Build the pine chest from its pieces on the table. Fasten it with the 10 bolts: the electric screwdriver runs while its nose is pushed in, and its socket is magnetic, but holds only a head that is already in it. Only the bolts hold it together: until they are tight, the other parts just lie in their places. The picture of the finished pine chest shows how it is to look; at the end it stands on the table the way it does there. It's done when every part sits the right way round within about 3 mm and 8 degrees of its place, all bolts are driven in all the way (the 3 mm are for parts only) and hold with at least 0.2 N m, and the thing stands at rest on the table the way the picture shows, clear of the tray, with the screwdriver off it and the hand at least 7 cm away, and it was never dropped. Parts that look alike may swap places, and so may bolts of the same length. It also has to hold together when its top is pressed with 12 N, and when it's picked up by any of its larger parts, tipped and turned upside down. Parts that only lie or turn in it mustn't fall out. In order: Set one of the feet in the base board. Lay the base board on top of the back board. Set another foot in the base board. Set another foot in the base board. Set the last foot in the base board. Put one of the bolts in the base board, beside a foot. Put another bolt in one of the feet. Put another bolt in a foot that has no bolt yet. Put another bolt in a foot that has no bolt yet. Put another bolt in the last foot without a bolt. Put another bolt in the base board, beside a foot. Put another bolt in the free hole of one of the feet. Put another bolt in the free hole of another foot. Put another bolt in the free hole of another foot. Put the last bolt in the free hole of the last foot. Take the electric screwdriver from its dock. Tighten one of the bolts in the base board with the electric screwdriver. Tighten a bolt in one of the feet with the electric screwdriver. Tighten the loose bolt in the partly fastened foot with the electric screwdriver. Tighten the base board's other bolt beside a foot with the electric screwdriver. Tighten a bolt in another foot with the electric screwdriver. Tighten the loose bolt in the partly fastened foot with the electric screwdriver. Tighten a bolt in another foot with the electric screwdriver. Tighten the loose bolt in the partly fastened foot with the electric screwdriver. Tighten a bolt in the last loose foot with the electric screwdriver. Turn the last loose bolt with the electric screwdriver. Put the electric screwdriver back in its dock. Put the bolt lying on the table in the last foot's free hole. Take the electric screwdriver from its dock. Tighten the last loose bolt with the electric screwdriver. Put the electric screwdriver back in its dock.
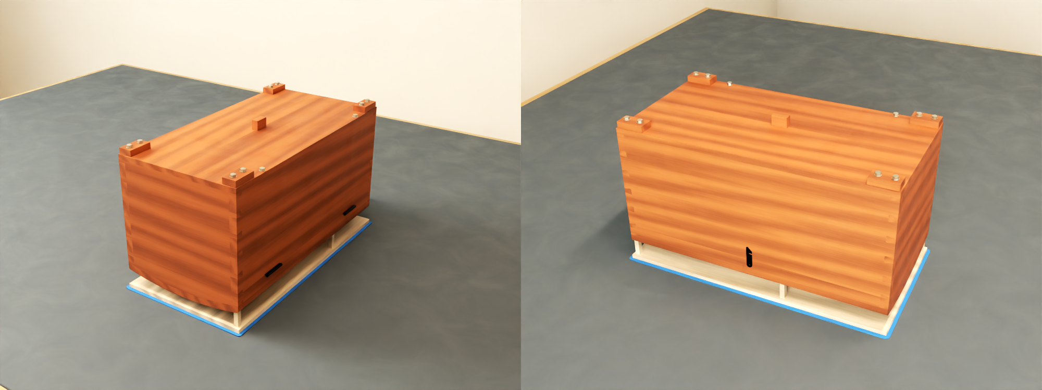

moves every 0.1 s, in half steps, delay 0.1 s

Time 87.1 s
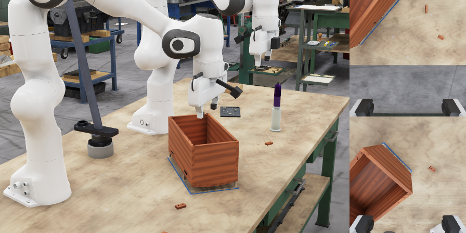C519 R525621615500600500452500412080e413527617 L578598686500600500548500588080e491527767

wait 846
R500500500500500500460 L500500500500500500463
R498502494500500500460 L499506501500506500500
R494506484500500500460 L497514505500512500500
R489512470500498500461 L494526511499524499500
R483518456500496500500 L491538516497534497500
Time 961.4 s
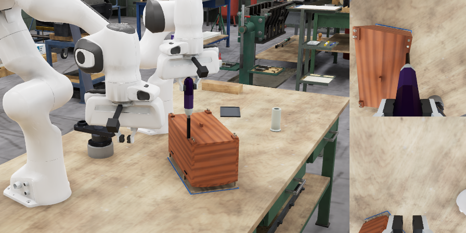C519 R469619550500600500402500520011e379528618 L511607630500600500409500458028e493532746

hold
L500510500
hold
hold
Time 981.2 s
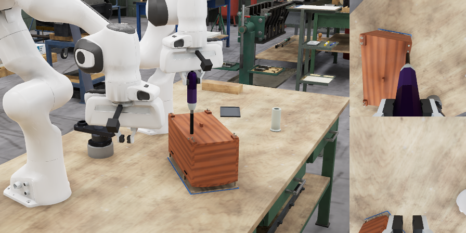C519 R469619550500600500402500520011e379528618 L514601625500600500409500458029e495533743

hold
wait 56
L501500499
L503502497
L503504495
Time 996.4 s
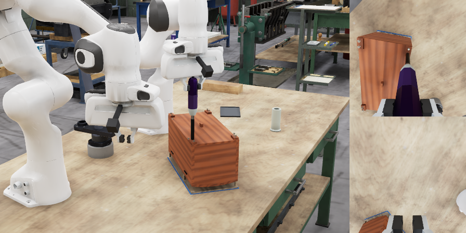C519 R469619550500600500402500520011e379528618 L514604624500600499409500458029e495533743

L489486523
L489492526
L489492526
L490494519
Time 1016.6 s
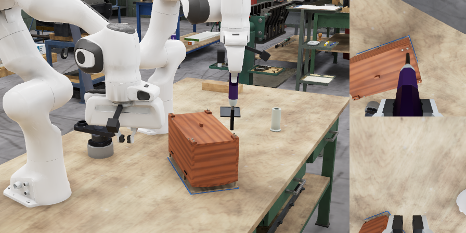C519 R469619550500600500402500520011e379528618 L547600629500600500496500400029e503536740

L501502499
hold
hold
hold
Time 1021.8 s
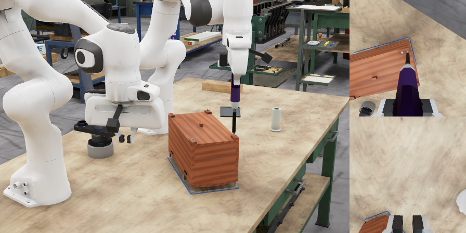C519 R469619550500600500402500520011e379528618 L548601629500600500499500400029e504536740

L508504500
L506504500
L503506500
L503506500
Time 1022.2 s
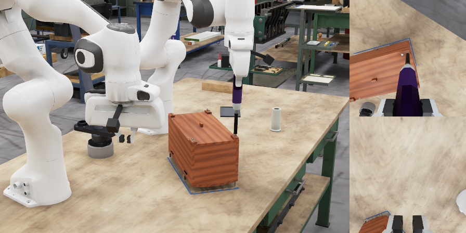C519 R469619550500600500402500520011e379528618 L549603629500600500499500400029e504537740

L500504500
L500502500
L500502500
L500502500
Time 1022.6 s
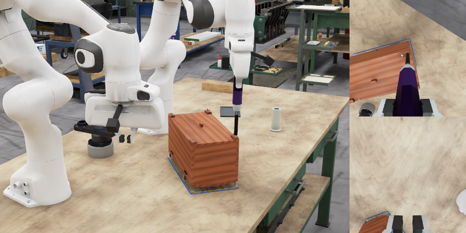C519 R469619550500600500402500520011e379528618 L550603629500600500499500400029e505537740

hold
hold
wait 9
L501502501
hold
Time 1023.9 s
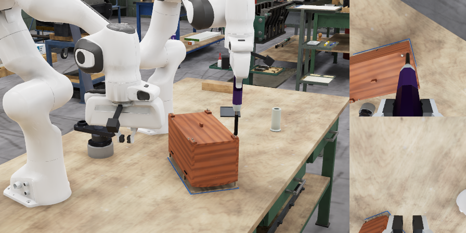C519 R469619550500600500402500520011e379528618 L550603629500600500499500400029e504537740

L499502501
L497502500
L497502497
hold
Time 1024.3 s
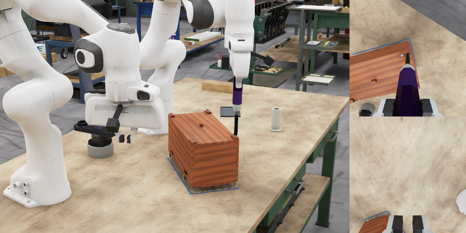C519 R469619550500600500402500520011e379528618 L549603629501600500499500400029e504537740

L501502499
L503502500
hold
hold
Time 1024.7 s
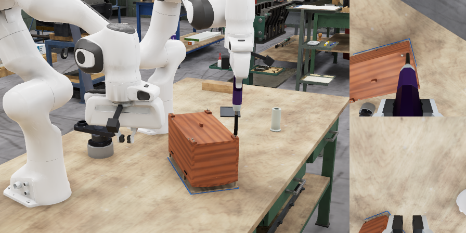C519 R469619550500600500402500520011e379528618 L550603629500600500499500400029e505537740

L500504500
L500506500
L500508500
L500510500
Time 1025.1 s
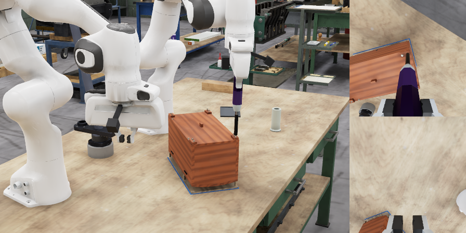C519 R469619550500600500402500520011e379528618 L550604629500600500499500400029e505537740

L500512500
hold
L500508500
L500508500
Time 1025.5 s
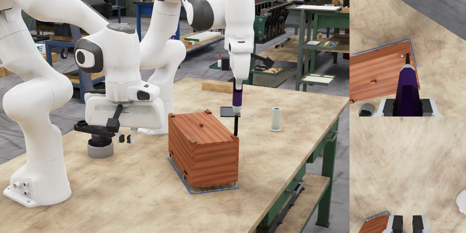C519 R469619550500600500402500520011e379528618 L550605629500600500499500400029e505537739

hold
L500508500
hold
L500508500
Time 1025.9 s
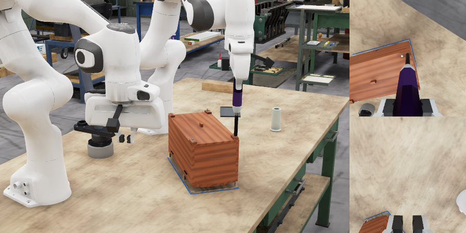C519 R469619550500600500402500520011e379528618 L550605629500600500499500400029e505537739

hold
L500508500
hold
hold
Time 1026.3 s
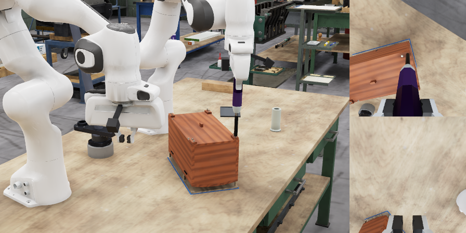C519 R469619550500600500402500520011e379528618 L550605629500600500499500400029e505537739

L500508500
hold
L500508500
hold
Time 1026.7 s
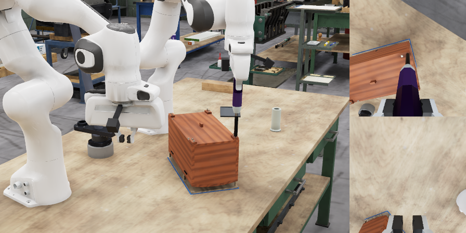C519 R469619550500600500402500520011e379528618 L550605629500600500499500400029e505537739

L500508500
hold
L500508500
hold
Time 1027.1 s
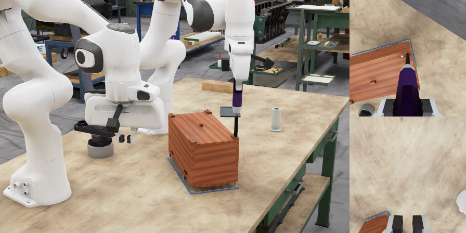C519 R469619550500600500402500520011e379528618 L550605629500600500499500400029e505537739

L500508500
hold
hold
L500508500
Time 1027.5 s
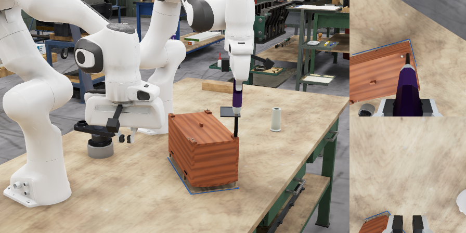C519 R469619550500600500402500520011e379528618 L550605629500600500499500400029e505537739

hold
hold
hold
L500508500
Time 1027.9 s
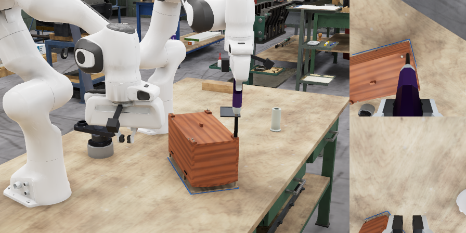C519 R469619550500600500402500520011e379528618 L550606629500600500499500400029e505537739

hold
hold
L501508501
hold
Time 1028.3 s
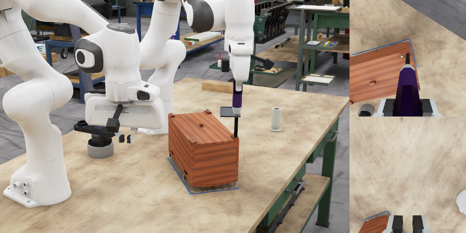C519 R469619550500600500402500520011e379528618 L550606629500600500499500400029e505537739

hold
L500508500
hold
hold
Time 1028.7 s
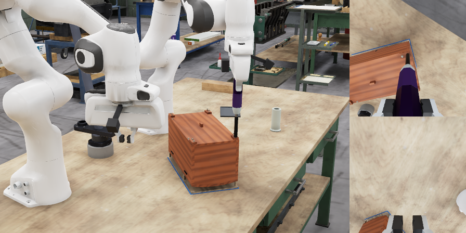C519 R469619550500600500402500520011e379528618 L550606629500600500499500400029e505537740

hold
hold
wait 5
L500504500
L500498500
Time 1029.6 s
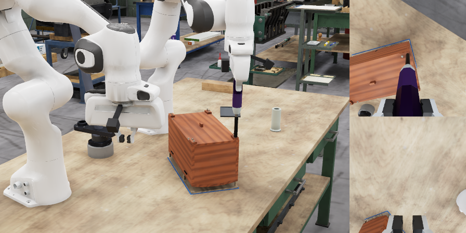C519 R469619550500600500402500520011e379528618 L550606629500600500499500400029e505537739

hold
L500508500
L500512500
L500510500
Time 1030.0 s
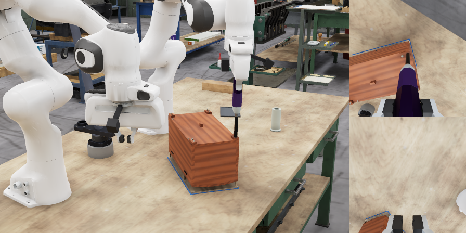C519 R469619550500600500402500520011e379528618 L550606629500600500499500400029e505537740

L500506500500500500500
L500504500
L500500500
L500492500
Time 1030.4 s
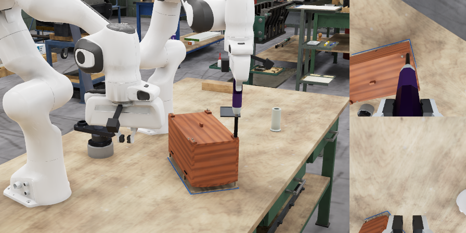C519 R469619550500600500402500520011e379528618 L549606629501600500500500400029e505537740

L500486503
L495480507
L491474511
L488480513
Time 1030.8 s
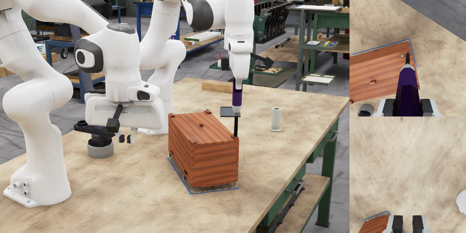C519 R469619550500600500402500520011e379528618 L549603630501600500500500400029e503536741

L489488518
L492492515
L494494508
hold
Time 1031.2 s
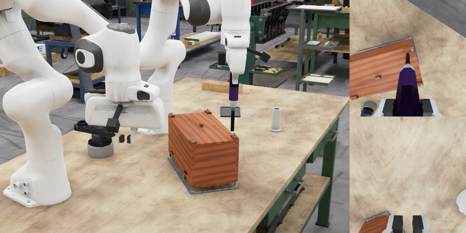C519 R469619550500600500402500520011e379528618 L547601633501600500500500400029e501534744

hold
hold
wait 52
L503500500
L506500500
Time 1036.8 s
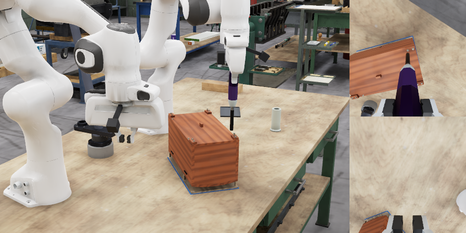C519 R469619550500600500402500520011e379528618 L547601633501600500500500400029e501534744

L510502499
L510504499
L508506500
L506504500
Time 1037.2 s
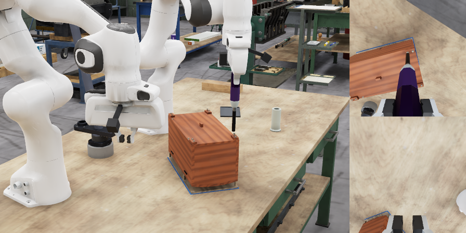C519 R469619550500600500402500520011e379528618 L549602633500600500500500400029e502535743

L503504500
L500506500
hold
L500502500
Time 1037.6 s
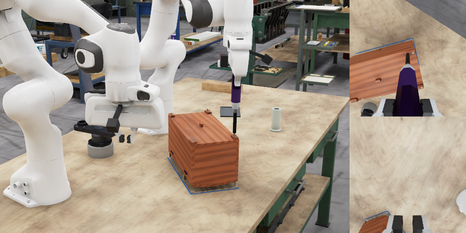C519 R469619550500600500402500520011e379528618 L549603633500600500500500400029e503535743

L500500500
hold
L500498500
hold
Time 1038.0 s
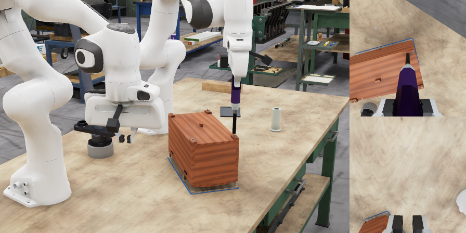C519 R469619550500600500402500520011e379528618 L549604633500600500500500400029e503535743

hold
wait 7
L500500500
hold
L499502499
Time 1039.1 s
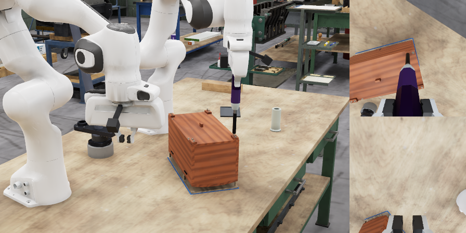C519 R469619550500600500402500520011e379528618 L549604633500600500500500400029e503535743

L499504499
L497506500
L497508500
L500510500
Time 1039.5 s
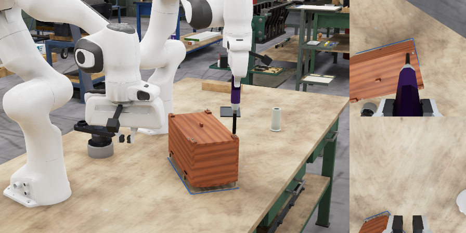C519 R469619550500600500402500520011e379528618 L549604633501600500500500400029e502535743

L500510500500500500500
L500510500
hold
hold
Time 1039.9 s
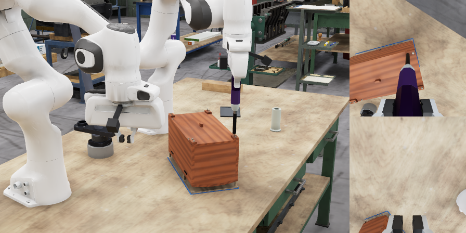C519 R469619550500600500402500520011e379528618 L549604633501600500500500400029e503535743

hold
L500510500
hold
hold
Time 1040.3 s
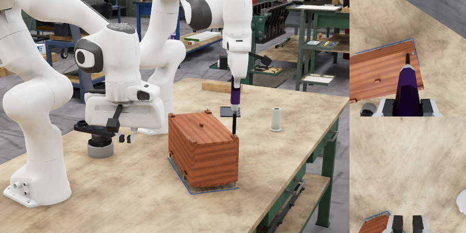C519 R469619550500600500402500520011e379528618 L548605633501600501500501400029e503535743

hold
hold
hold
L500510500
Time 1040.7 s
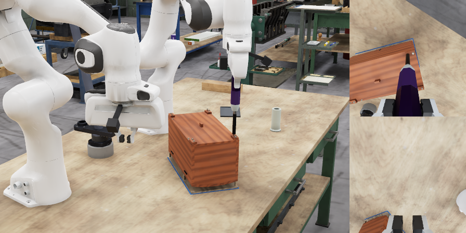C519 R469619550500600500402500520011e379528618 L549605633501600500500500400029e503535743

hold
hold
hold
hold
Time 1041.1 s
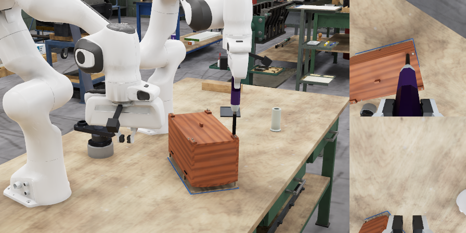C519 R469619550500600500402500520011e379528618 L549605633501600501500501400029e503535743

L500510500
hold
hold
hold
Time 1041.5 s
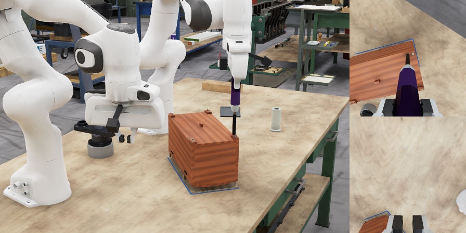C519 R469619550500600500402500520011e379528618 L549605633501600500500500400029e503535743

L499510501
hold
hold
L500510500
